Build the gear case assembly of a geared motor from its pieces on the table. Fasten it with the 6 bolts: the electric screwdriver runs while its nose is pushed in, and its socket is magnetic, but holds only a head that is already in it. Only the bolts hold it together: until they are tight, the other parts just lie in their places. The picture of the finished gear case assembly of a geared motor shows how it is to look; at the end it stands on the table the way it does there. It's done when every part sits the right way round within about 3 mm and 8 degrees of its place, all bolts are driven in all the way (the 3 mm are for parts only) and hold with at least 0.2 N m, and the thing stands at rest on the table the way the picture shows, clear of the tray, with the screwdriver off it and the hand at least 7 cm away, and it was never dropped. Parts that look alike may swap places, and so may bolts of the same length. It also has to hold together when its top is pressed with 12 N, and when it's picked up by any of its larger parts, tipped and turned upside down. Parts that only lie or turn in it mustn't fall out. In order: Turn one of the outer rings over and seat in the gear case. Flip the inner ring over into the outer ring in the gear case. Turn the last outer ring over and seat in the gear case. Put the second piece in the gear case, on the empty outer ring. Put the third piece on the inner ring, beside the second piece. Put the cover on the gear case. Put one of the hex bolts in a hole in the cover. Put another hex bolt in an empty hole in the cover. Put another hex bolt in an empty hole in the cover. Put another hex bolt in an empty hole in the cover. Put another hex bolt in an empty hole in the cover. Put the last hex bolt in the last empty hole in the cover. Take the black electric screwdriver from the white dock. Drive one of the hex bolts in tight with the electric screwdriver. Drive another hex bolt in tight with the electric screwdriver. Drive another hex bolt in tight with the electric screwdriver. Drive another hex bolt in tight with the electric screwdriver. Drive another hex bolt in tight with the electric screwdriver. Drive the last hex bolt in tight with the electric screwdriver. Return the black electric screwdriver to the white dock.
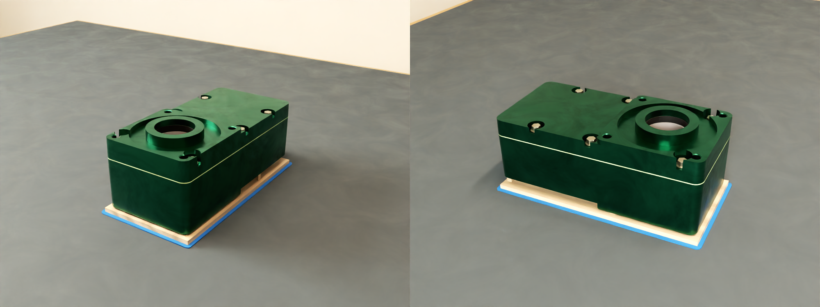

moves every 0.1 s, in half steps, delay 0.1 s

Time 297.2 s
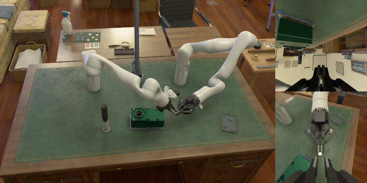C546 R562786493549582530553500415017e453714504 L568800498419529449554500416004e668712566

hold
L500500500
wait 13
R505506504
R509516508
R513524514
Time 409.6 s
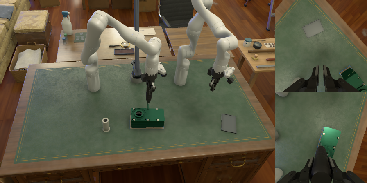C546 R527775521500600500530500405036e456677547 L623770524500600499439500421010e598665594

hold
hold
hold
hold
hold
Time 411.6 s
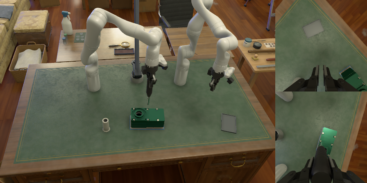C546 R528759521500600499530499405036e455675550 L623770524500600499439500421010e598665594

hold
R500498500
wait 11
R498508499
R499522497
R499536497
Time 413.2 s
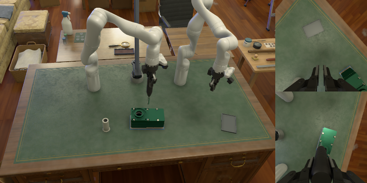C546 R527760521500600499530499405036e455675550 L623770524500600499439500421010e598665594

R501540498502500501500
R502536501
R499528502
R501516503
hold
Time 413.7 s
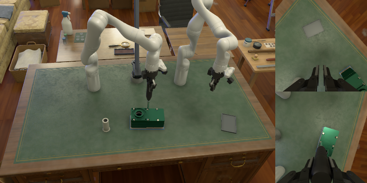C546 R527770521499600500530500405036e456676548 L623770524500600499439500421010e598665594

hold
hold
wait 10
R500502500
R500508500
R499514502
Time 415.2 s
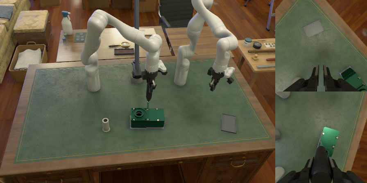C546 R528771521500600500530500405036e456676548 L623770524500600499439500421010e598665594

R499512502
R500506500
R500502500
R498504499
R498506499
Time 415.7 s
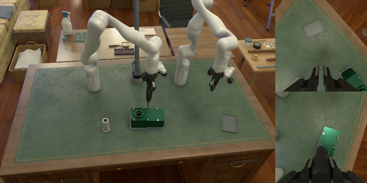C546 R527774521499600500530500405036e456676547 L623770524500600499439500421010e598665594

R498506499
R498504499
R498506499
R498508499
hold
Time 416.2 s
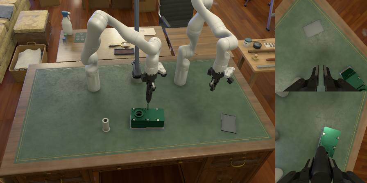C546 R527775521500600500530500405036e456676547 L623770524500600499439500421010e598665594

R498508499
R498508499
R498510499
hold
hold
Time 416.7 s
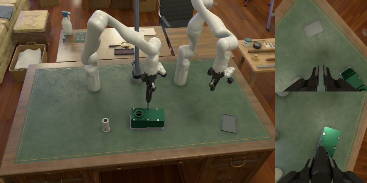C546 R527775521500600500530500405036e456676547 L623770524500600499439500421010e598665594

hold
R498510499
hold
hold
hold
R498510499
hold
hold
hold
R498512499
hold
hold
hold
R498510499
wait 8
R498512499
hold
hold
R498510499
hold
hold
hold
hold
hold
hold
hold
Re513494521
hold
